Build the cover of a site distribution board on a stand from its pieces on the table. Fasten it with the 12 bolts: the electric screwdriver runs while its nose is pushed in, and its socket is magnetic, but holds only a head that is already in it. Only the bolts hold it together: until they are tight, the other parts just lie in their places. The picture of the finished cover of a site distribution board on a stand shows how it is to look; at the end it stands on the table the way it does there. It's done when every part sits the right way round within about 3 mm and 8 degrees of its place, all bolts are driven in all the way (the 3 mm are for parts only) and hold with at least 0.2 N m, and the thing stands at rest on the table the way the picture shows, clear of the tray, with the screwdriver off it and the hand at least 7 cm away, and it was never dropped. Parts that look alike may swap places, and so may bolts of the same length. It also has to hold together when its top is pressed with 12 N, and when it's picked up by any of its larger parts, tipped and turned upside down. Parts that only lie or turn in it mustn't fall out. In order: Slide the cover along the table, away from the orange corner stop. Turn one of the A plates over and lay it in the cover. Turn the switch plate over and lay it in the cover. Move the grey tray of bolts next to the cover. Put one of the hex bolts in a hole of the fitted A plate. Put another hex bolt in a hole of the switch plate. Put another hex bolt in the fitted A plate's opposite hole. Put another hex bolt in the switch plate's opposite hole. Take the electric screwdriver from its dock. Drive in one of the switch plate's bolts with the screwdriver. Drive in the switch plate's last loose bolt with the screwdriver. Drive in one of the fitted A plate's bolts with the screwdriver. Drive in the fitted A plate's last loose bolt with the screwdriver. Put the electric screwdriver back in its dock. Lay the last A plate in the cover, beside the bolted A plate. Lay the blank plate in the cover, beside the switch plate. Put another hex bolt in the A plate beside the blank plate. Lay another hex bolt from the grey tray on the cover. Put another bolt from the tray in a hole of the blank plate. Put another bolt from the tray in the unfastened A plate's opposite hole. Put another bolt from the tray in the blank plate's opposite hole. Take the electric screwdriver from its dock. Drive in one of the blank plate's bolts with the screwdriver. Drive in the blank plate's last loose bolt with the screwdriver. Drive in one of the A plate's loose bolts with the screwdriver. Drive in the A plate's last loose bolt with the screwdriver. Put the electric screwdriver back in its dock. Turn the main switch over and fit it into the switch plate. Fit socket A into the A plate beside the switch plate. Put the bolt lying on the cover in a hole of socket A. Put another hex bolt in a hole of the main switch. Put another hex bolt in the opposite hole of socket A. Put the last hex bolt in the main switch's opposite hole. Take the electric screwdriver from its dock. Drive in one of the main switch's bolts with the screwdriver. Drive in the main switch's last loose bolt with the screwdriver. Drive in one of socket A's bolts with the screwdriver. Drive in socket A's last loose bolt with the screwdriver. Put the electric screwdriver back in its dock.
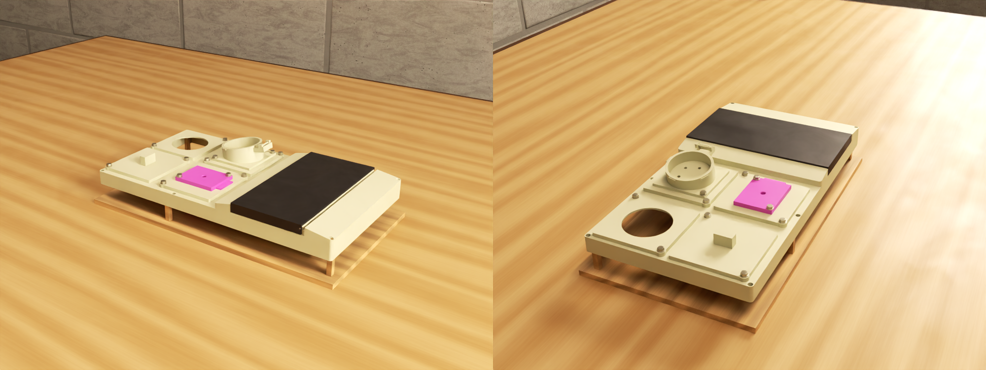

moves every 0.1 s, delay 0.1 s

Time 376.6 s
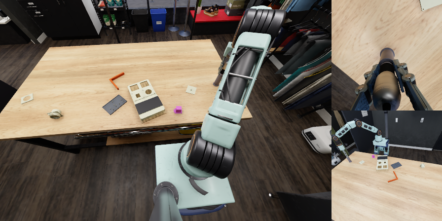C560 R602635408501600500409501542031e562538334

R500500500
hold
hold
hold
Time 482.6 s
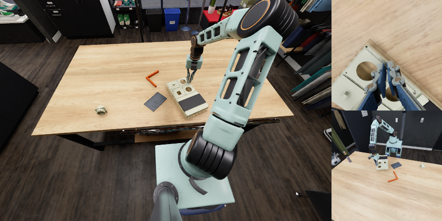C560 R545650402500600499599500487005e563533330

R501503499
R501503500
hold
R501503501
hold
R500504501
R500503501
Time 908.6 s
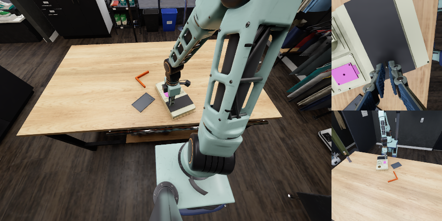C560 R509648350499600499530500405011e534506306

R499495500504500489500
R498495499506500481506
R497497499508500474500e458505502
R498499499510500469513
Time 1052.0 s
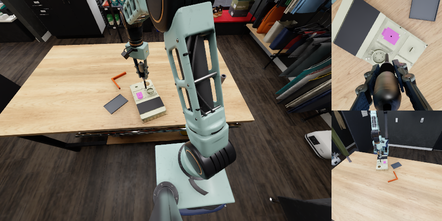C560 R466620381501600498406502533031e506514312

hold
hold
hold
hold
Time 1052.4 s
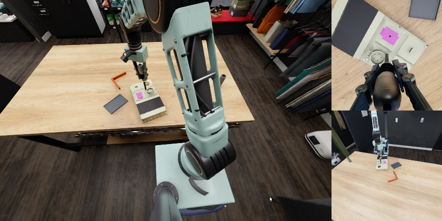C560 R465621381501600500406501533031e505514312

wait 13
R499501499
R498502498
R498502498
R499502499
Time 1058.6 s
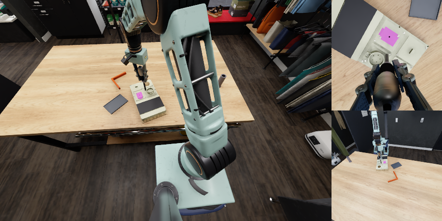C560 R464625381501600501406501533031e504515313

hold
R500506500
hold
R500507499
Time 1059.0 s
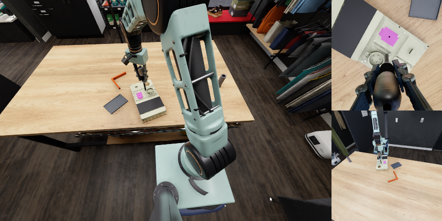C560 R464625381501600501406501533031e504515313

hold
hold
R501506500
hold
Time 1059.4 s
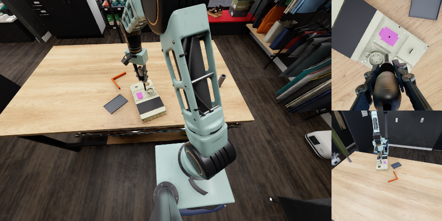C560 R464625381501600501406501533031e504515313

hold
R500506500
hold
R500507500
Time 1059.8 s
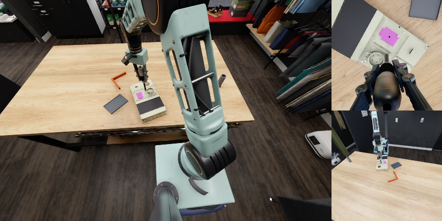C560 R464625381501600501406501533031e504515313

hold
R501506499
hold
hold
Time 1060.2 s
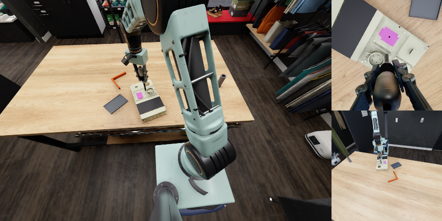C560 R464625381501600501406501533031e504515313

R500506500
hold
hold
hold
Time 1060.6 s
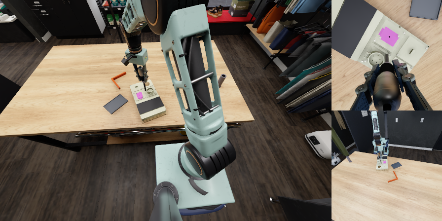C560 R464625381501600501405501532031e504516313

hold
Re495501499
hold
hold
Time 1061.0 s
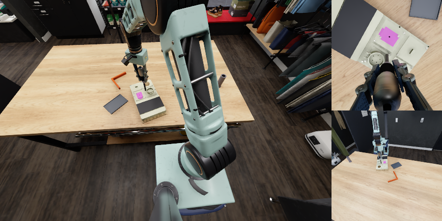C560 R464625381501600501406501533031e503516313

hold
hold
hold
hold
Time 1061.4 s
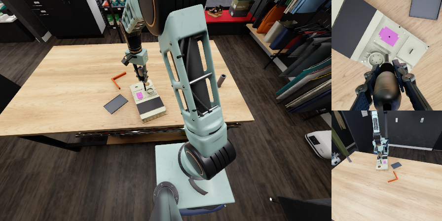C560 R464625381501600501406501533031e503516312

hold
hold
hold
hold
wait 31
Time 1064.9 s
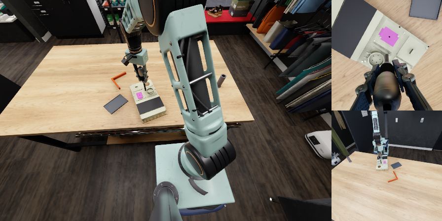C560 R464625381501600501406501533031e503516312

hold
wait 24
R501505500
R501502500
R501500501498500501500
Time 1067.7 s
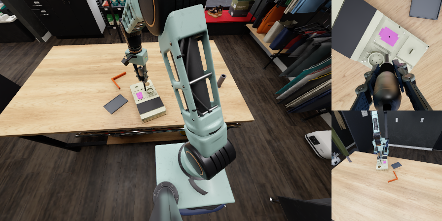C560 R464625381501600501406501533031e503516312

R503500505495500502500
R505503509491500504500
R506504512487501506500
R507505514486501506500
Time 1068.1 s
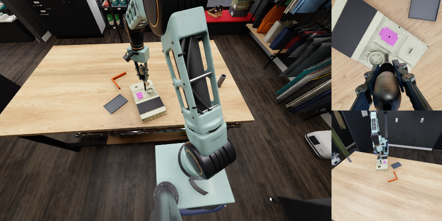C560 R465624383498600495405500533031e505518317

R506506513486500506500
R506507512487500506500
R506507511487500506500
R505507509489500505500
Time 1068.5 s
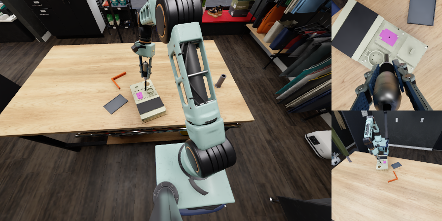C560 R468626390488595471406498534031e508532332

R503504505
R501499501
R501495501
R503492503
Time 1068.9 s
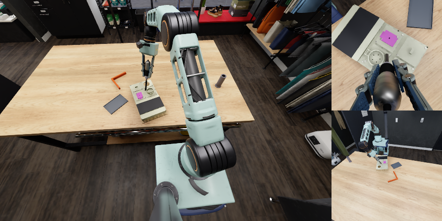C560 R470627392483591462406497534031e510541339

R505492502
R511493501
R523492501502500499500
R537491502503501498500
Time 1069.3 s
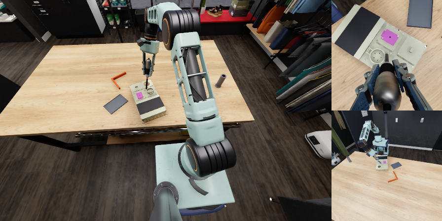C560 R472624393483591463406496534031e512539338

R543491503503501498500
R547492503503501498500
R548494503504501498500
R546495502504501498500
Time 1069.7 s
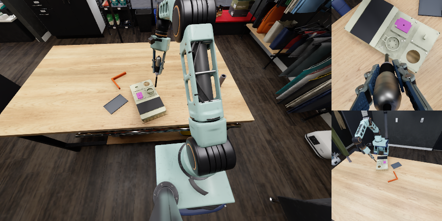C560 R490621394485593467406497535031e519531334

R545496503504501497500
R545497504503501497500
R545496503504501498500
R544496503504501498500
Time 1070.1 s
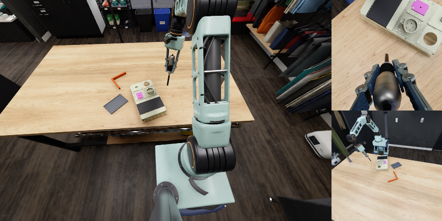C560 R508619396487595473407498536031e527526331

R546495503504501498500
R548495504503501498500
R546494504503501498500
R545494504504502497500
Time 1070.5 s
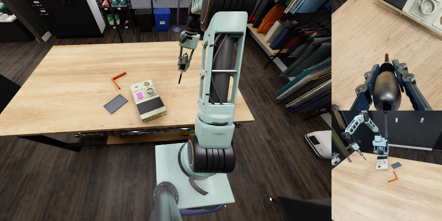C560 R530618397489597479408498538031e534523328

R545494503504502497500
R547494503504501497500
R547493504504501497500
R547492504504501498500
